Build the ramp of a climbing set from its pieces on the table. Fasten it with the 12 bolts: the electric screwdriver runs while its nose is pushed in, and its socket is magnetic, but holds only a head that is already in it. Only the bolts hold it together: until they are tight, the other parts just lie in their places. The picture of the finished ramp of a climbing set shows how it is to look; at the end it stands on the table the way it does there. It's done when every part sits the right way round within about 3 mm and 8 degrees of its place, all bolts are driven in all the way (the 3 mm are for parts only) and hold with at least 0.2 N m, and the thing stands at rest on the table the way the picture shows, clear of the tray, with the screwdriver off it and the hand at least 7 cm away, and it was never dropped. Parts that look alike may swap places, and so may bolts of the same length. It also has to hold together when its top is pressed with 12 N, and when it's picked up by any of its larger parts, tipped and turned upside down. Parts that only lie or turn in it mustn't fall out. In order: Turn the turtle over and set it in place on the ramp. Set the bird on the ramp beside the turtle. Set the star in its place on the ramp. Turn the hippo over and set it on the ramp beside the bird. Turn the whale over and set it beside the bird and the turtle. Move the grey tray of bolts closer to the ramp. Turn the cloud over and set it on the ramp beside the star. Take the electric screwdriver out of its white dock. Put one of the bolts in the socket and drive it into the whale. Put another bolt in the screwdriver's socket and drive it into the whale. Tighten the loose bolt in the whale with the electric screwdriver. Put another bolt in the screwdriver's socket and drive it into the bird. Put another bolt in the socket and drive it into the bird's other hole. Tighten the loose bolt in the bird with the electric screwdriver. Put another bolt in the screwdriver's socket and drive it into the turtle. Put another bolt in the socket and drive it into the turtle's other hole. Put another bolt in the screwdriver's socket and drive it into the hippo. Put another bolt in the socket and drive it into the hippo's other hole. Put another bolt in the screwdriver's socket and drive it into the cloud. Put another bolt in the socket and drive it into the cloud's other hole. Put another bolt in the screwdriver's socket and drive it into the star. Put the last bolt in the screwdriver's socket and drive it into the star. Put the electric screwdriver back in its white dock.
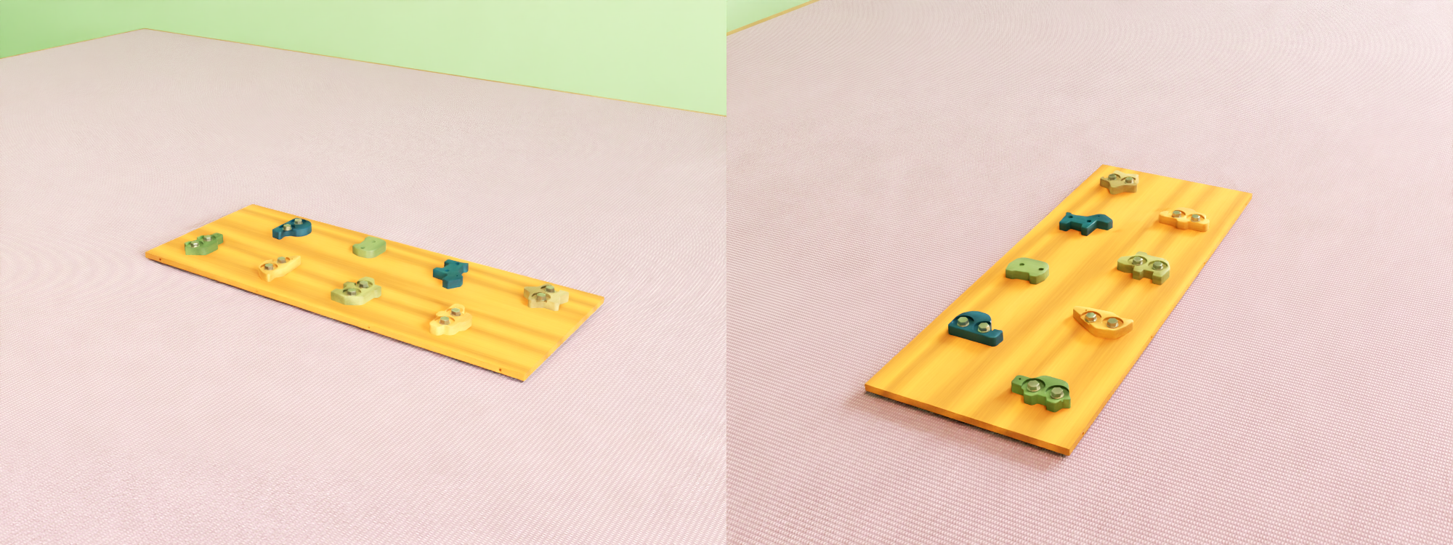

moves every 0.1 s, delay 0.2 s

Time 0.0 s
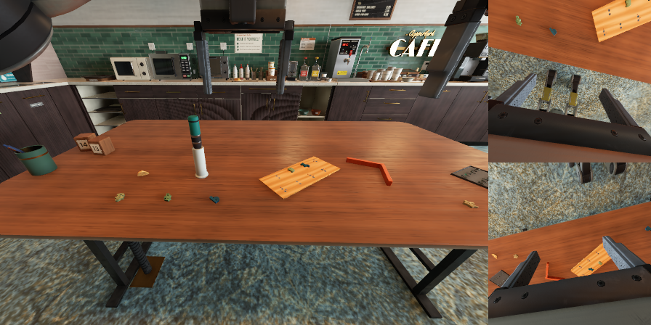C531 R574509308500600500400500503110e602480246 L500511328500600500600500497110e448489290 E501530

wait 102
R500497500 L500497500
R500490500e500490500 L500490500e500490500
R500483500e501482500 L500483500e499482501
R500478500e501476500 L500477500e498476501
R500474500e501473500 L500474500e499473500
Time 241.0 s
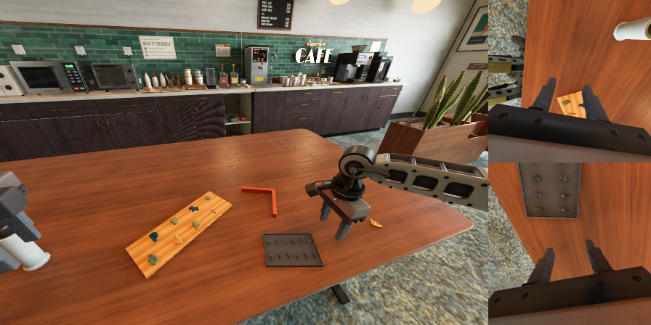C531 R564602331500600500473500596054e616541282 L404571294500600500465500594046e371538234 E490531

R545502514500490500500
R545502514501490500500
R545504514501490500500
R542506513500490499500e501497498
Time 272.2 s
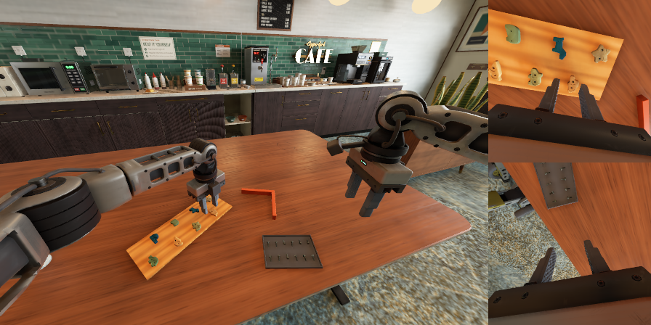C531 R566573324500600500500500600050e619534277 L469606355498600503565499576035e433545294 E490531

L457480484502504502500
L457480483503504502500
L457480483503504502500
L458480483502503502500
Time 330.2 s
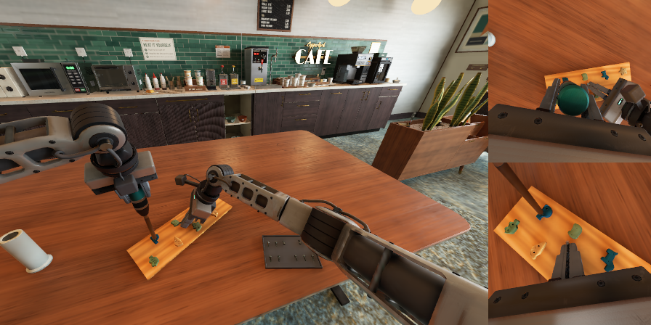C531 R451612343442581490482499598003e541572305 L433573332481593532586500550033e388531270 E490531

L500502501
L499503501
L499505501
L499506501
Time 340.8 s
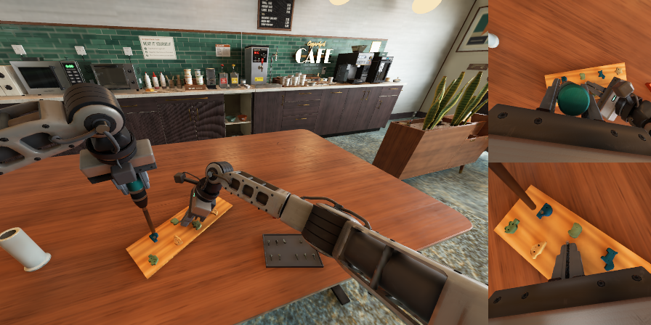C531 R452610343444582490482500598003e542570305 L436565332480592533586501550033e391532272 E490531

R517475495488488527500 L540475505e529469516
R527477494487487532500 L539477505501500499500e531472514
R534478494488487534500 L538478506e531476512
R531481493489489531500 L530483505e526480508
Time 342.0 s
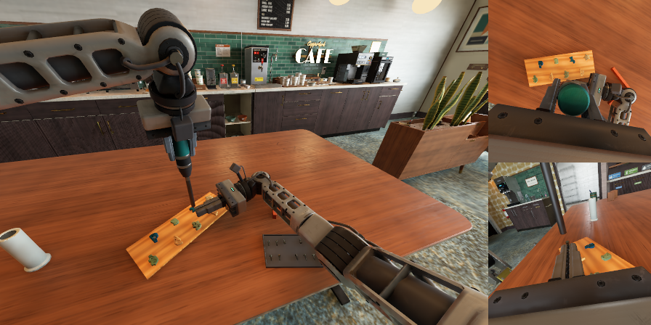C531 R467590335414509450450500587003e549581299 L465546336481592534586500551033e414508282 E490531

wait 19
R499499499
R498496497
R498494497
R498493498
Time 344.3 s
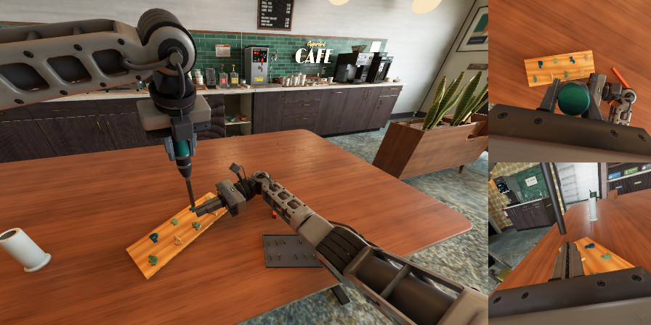C531 R466590335414509450450500587003e549581299 L465546336481592534586500551033e414508282 E490531

R499493498
R500494499
R500494500
R500493500
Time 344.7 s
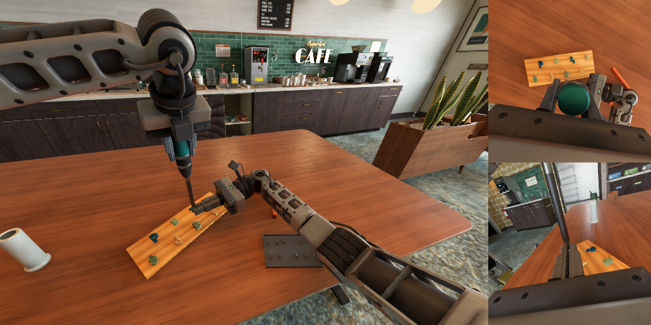C531 R466587334414509450450500587003e550582299 L465546336481592534586500551033e414508282 E490531

R500493500
R500493500
hold
R499495500
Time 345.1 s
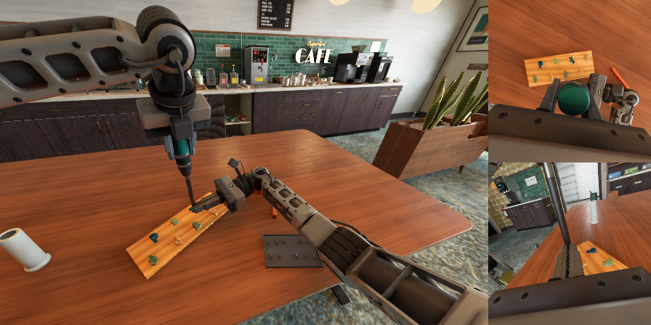C531 R466585334414510450450500587002e550582299 L465545336481592534586499551033e414508282 E490531

hold
hold
R500498500
hold
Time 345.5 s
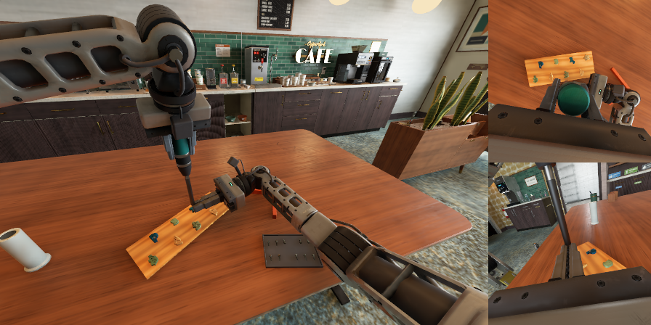C531 R466584334414510450450500587003e550581299 L465545336481592534586500551033e414508282 E490531

R500498500500500500508
hold
hold
hold
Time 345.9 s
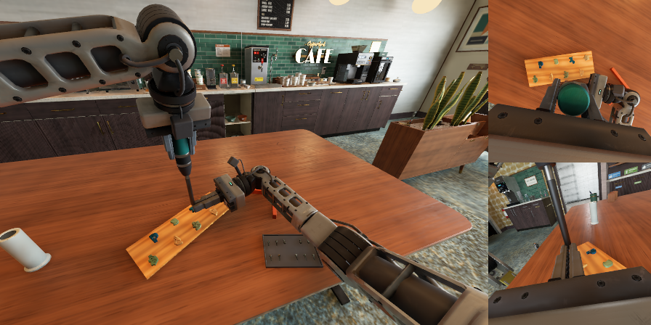C531 R466584334414510450450500587003e551581299 L465545336481592534586499551033e414508282 E490531

hold
hold
hold
hold
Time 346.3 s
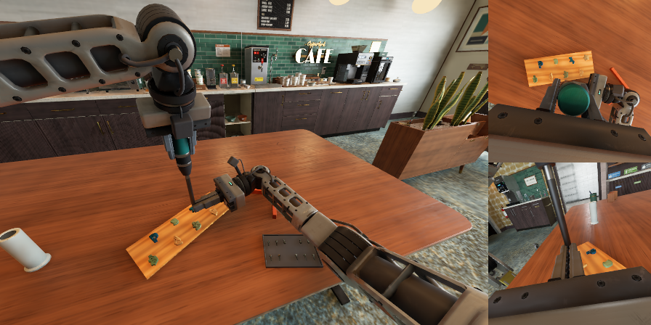C531 R466584334414510450450500587003e551581299 L465545336481592534586499551033e414508282 E490531

Re504497503
hold
hold
hold
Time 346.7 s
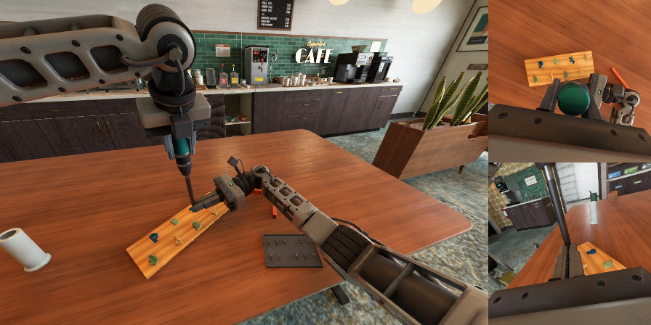C531 R466584334414510450450500587003e551581300 L465545336481592534586499551033e414508282 E490531

hold
hold
hold
hold
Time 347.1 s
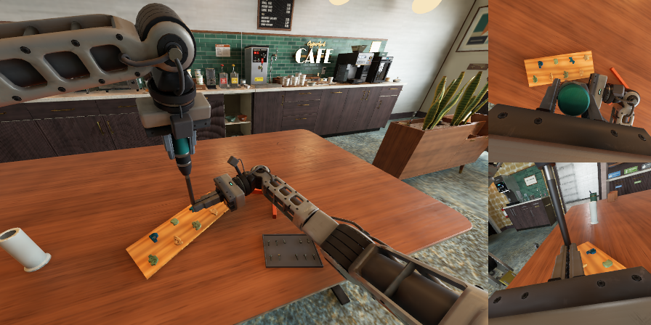C531 R466584334414510450450500587003e552580300 L465545336481592534586499551033e414508282 E490531

hold
hold
hold
hold
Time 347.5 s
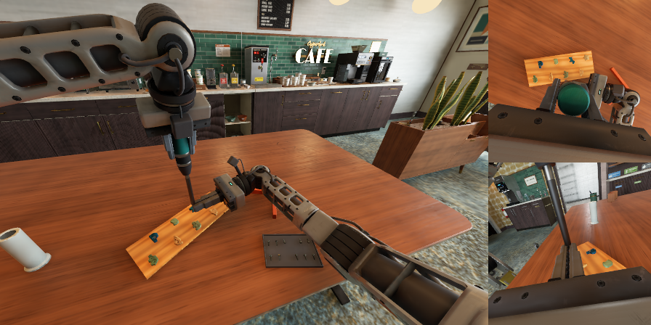C531 R466584334414510450450500587003e552580300 L465545336481592534586499551033e414508282 E490531

hold
hold
hold
hold
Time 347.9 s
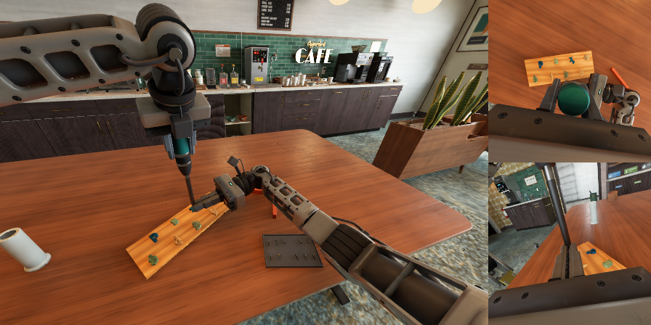C531 R466584334414510450450500587003e552580300 L465545336481592534586499551033e414508282 E490531

hold
hold
hold
hold
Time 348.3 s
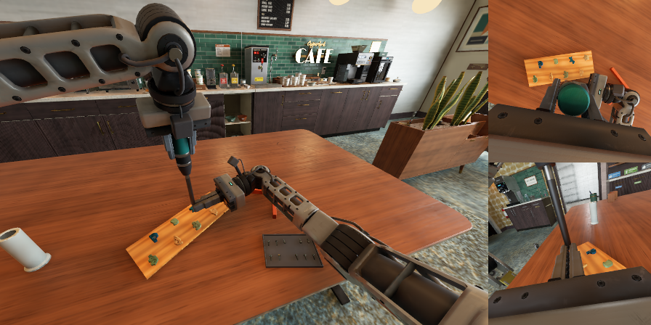C531 R466584334414510450450500587003e552580300 L465545336481592534586499551033e414508282 E490531

hold
hold
hold
hold
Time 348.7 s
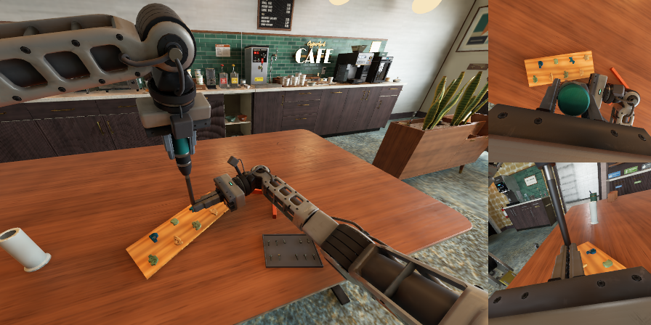C531 R466584334414510450450500587003e552580300 L465545336481592534586499551033e414508282 E490531

hold
hold
hold
hold
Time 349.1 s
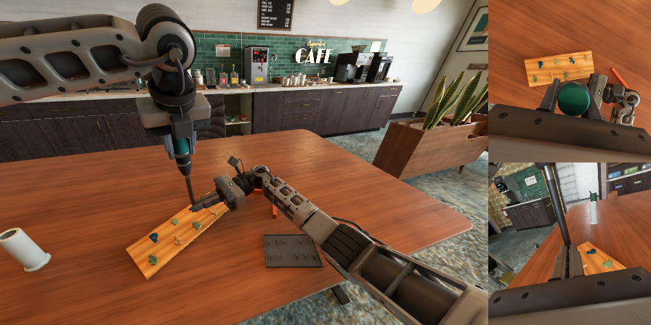C531 R466584334414510450450500587003e552580300 L465545336481592534586499551033e414508282 E490531

hold
hold
hold
hold
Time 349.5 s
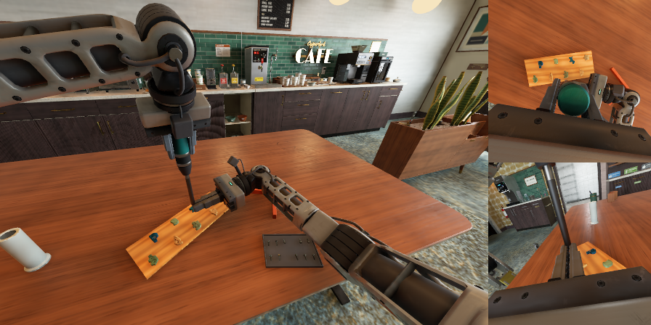C531 R466584334414510450450500587003e552580300 L465545336481592534586499551033e414508282 E490531

hold
hold
hold
hold
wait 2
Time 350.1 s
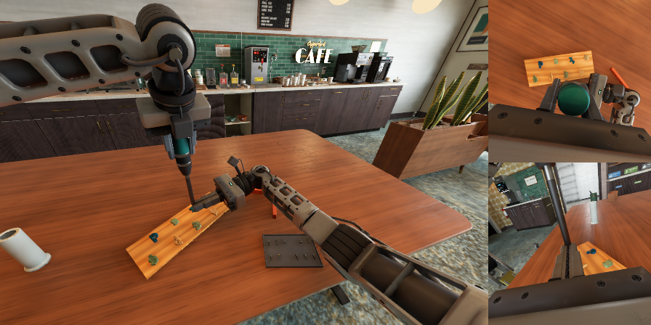C531 R466584334414510450450500587002e552580300 L465545336481592534586499551033e414508282 E490531

hold
hold
hold
hold
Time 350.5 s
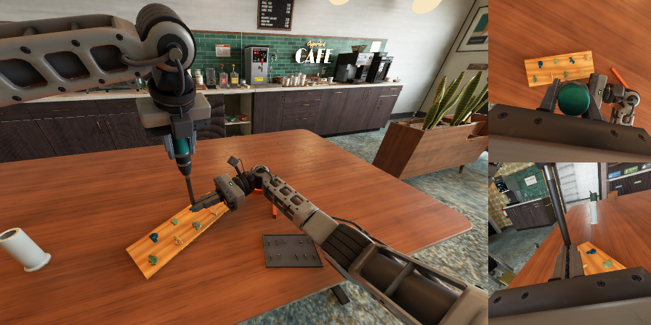C531 R466584334414510450450500587003e552580300 L465545336481592534586499551033e414508282 E490531

hold
hold
hold
hold
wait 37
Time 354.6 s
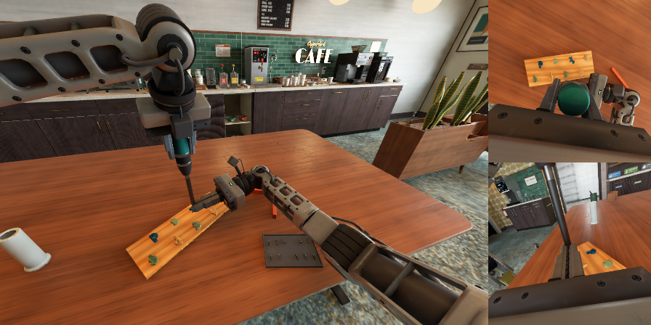C531 R466584334414510450450500587003e552580300 L465545336481592534586499551033e414508282 E490531

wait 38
R500499500500500501514
R500500500500500501506
R500501500
R501506499
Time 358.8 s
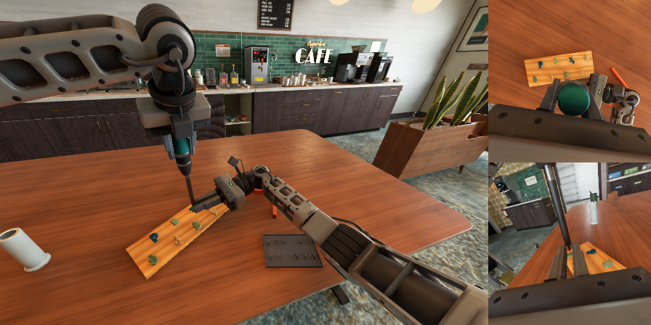C531 R465584334414509450450500587017e552580300 L465545336481592534586499551033e414508282 E490531

R501506499
R501507500
R502507500
R505507502 L500498499
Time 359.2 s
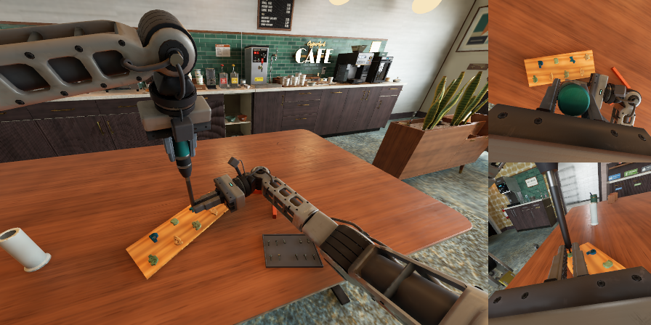C531 R466585334414509450450499587011e551581300 L465546336481592534586500551033e414508283 E490531

R510508506500500499496
R513505508497501493500
R514502508494502486506 L500499500
R519502506490504477500 L496501499
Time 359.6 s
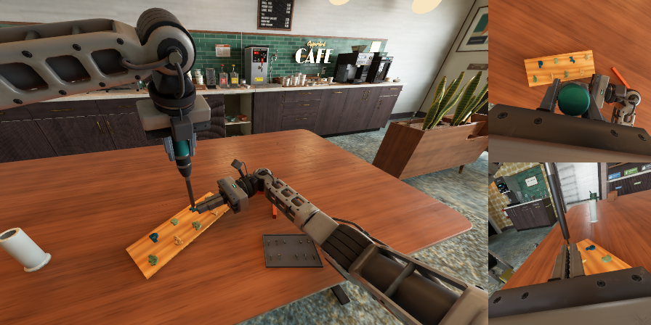C531 R469587335414510450450501587002e552581300 L465546336481592534586499551033e413508282 E490531

R524504504486506470500 L491504498
R526507500485509467500 L480510497
R526509495486512466500 L469515497
R526510492487515467500 L460519496
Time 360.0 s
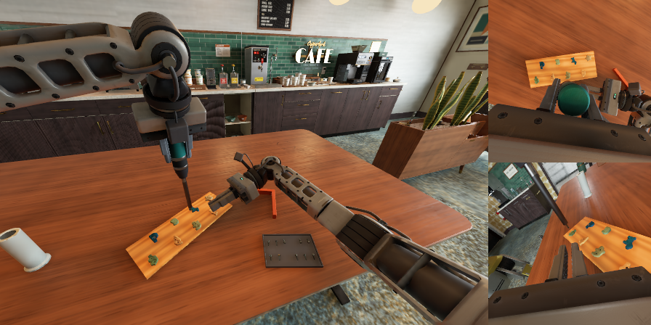C531 R478589338418534453464533587009e560576303 L462547335481592534586499550033e412509282 E490531

R528511490488517468500 L457522495501500501500
R529511490489519469500 L458523496
R528510490490521469500 L460522498
R528509491492523470500 L468520498
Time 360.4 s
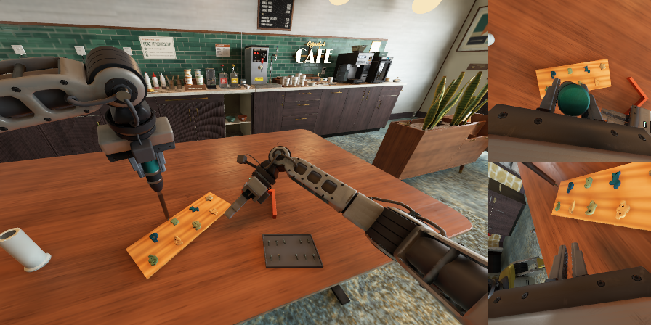C531 R490593334433563462508558581009e574571303 L444557334480592535586499550033e398515275 E490531

R530509491494525471500 L478517498
R531509491495527473500 L488513499
R531510491497528474500 L495512500
R530510492500529475500 L499508500
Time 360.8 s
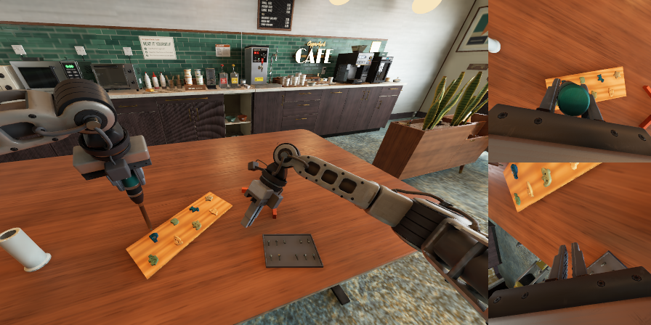C531 R503597330455586474560550562009e584565302 L431565333480592535586500550033e389521267 E490531

R530508492502530476500
R527507492504530477500
R524508493505530479500
R519510494505523485500
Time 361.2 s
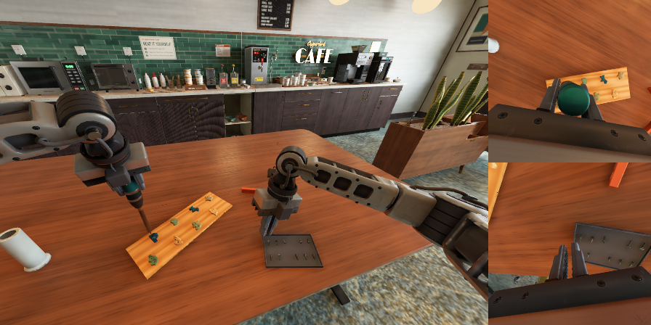C531 R516601326482598490594520526009e590560301 L431568333480592535586500550033e388523267 E490531

R514512496504513492500
R508514497502506496500
R502514498
R499510499
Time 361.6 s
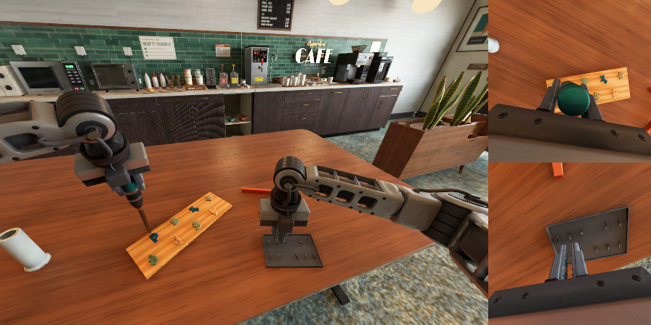C531 R524606324499600500600501498009e591559301 L431568333480592535586500550033e388523267 E490531

hold
R500500500
hold
hold
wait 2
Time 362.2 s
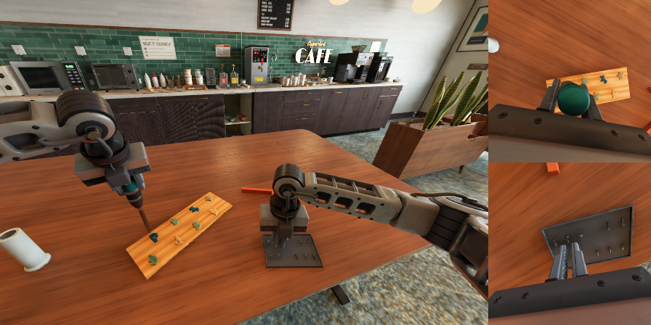C531 R524610324500600500600500498009e592561300 L431568333480592535586500550033e388523267 E490531

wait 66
R500501500
R500504502 L501501500
R499507504 L500503500
R499508503 L500504500
R500507501 L500503500
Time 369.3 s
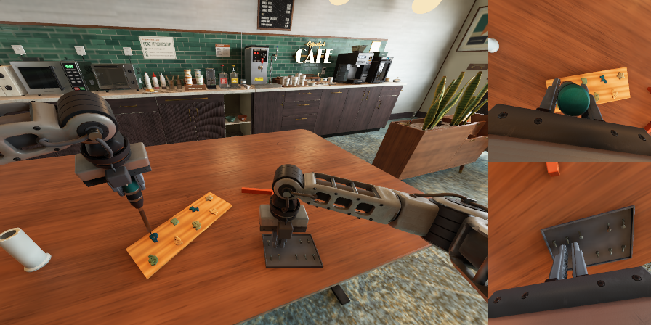C531 R524611324500600500600500498009e591561300 L431569333480592535586500550033e388523267 E490531

R501505499 L500502500
R501503499 L500501500
hold
R500501500500500500497
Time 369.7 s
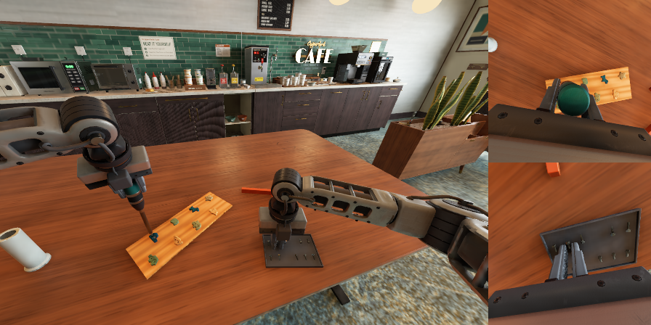C531 R523613325500600500600500498009e591562300 L431570333480592535586500550033e388524267 E490531

hold
hold
hold
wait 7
Re498510497 Le500514503
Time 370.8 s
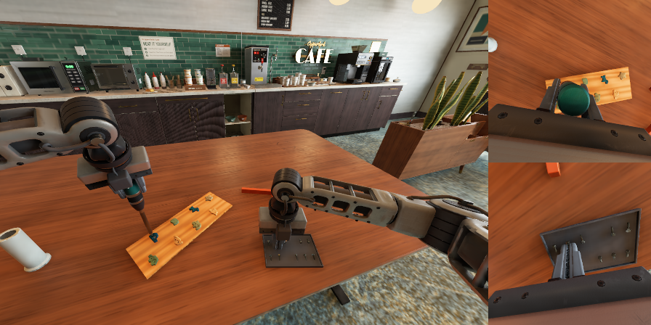C531 R523613325500600500600500498003e591562300 L431570333480592535586500550033e387524267 E490531

hold
hold
hold
hold
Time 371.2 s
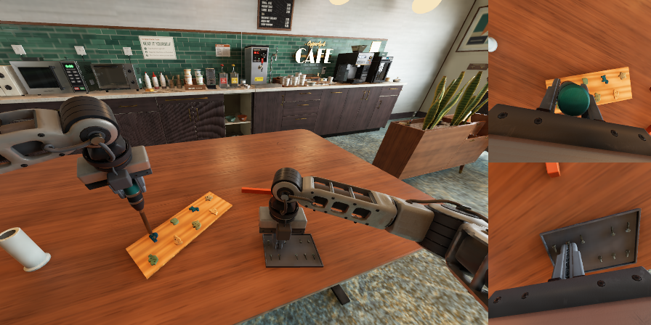C531 R523613325500600500600500498003e591564299 L431570333480592534586500550033e387528268 E490531

R500496500
R499489500500499501500
R490484503500489504500
R479483505499477507500
R464488509500470510500
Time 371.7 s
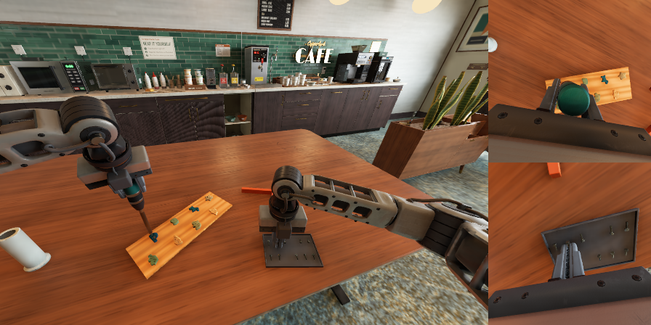C531 R523612325500600500600500498003e591564299 L431570333480592535586500550033e387528267 E490531

R453495512502467512500
R449498512503466513500
R449498512504466513500
R449498513507466513500
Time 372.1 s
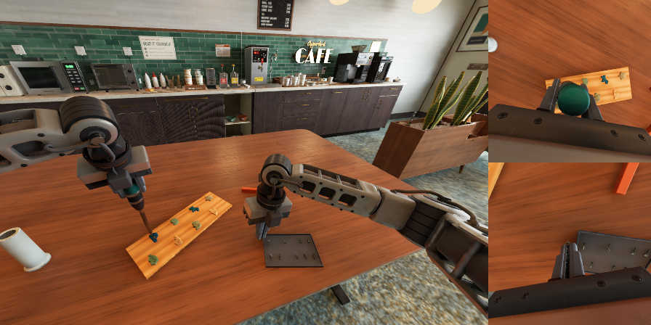C531 R508606329486599497591514539003e583563304 L431570333480592535586500550033e387528268 E490531

R448498513509467514500
R448499513510468515500
R449499513511468515500
R449498512512469514500
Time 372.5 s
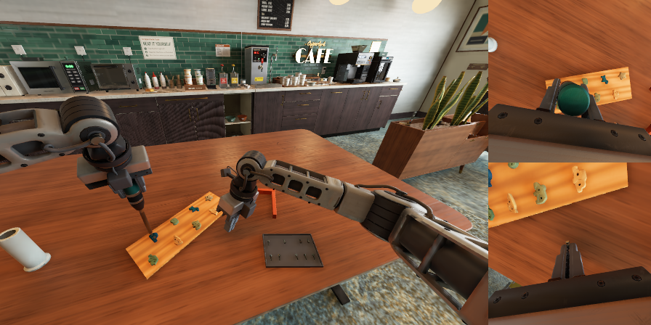C531 R486605334469595494555523580003e568564308 L431570333480592535586500550033e387528268 E490531

R448497511514470515500
R454498511514472514500
R463501510513477512500
R476508507509486508500
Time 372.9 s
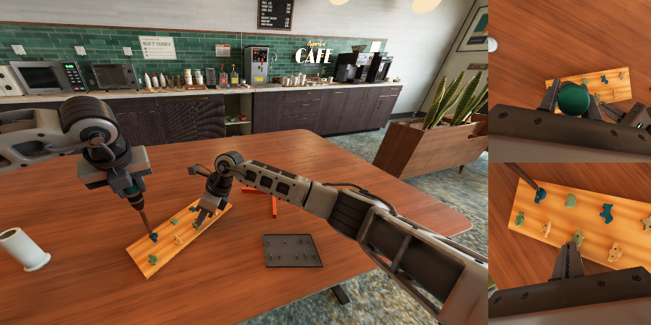C531 R463604339452587491506514599003e552564309 L431570333480592535586500550033e387528268 E490531

R488515504504495504500
R496515502
R500512500
R502510499
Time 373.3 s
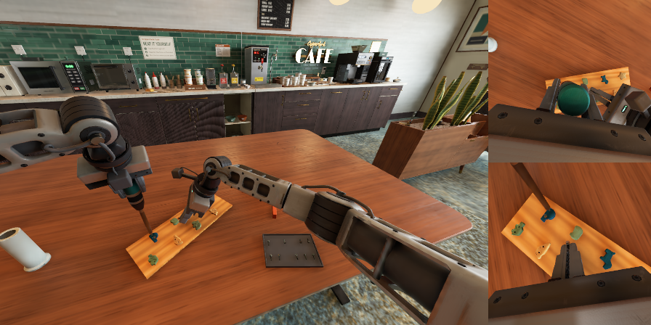C531 R451608342444582490482500598003e542565308 L431570333480592535586500550033e387528268 E490531

R503509500
R503511500
R504513500
R504514500
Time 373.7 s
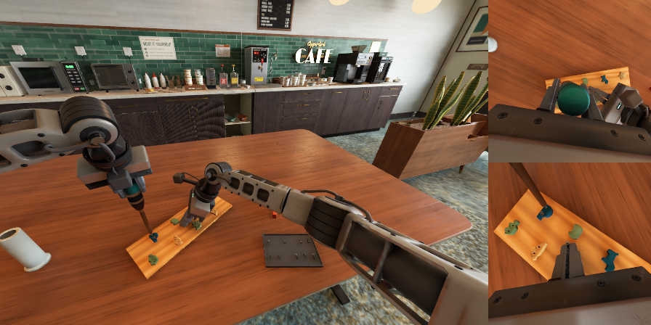C531 R451611343443581491482499598003e543567307 L431570334480592535586500550033e387528268 E490531

hold
L500500501
hold
hold
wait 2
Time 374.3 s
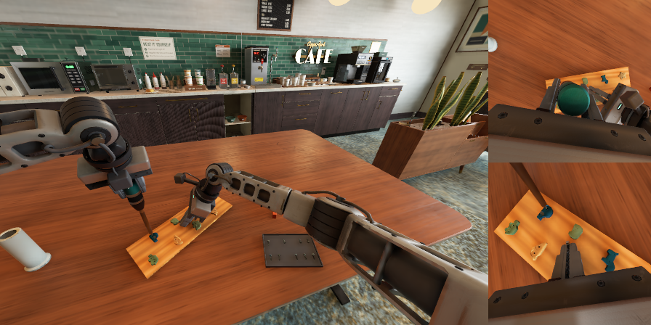C531 R451611343442581491482499598003e543567308 L431570334480592535586500550033e387528268 E490531

hold
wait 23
L500501501
L500502501
L500504501
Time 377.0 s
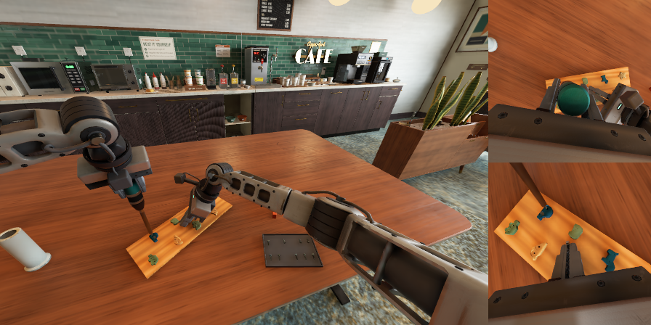C531 R451611343442581491482499598003e543567308 L431570334480592535586500550033e387528268 E490531

L500504501
hold
hold
hold
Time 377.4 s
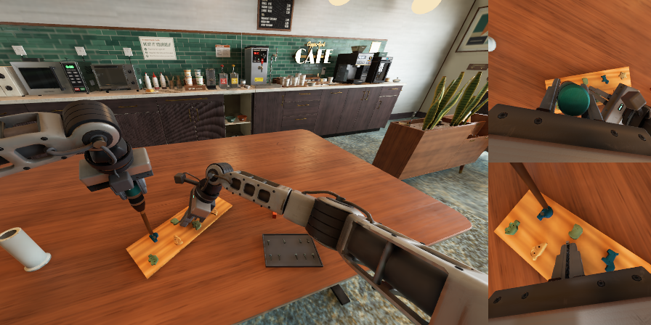C531 R451611343442581491482499598003e543567307 L431571334480592535586500550033e387528268 E490531

hold
hold
hold
Le500508501
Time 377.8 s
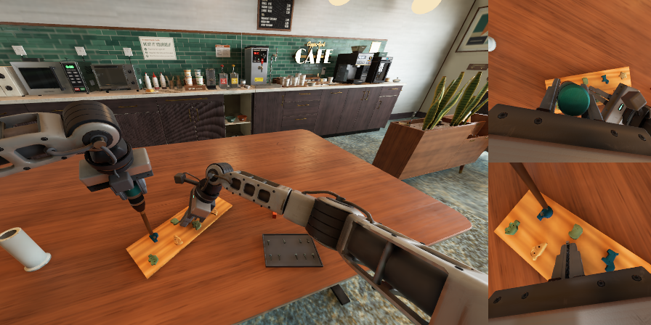C531 R451611343442581491482499598003e543567308 L431571334480592535586500550033e387528268 E490531

hold
hold
L500500501
hold
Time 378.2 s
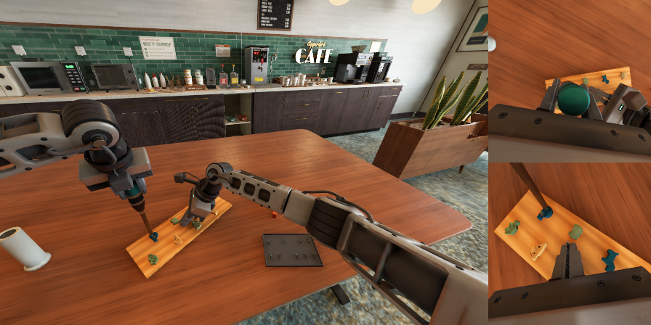C531 R451610343442581491482499598003e543567308 L431571334480592535586500550033e387530268 E490531

hold
hold
hold
hold
